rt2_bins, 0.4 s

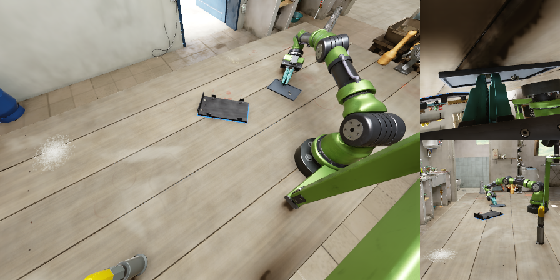R 379 -224 21, -45 66 -60, -83 -56 0, 7. Camera 37 463 531, 43 -28 -85, -55 -84 0

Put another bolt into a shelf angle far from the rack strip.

0 128 128 131 127 127 130 245
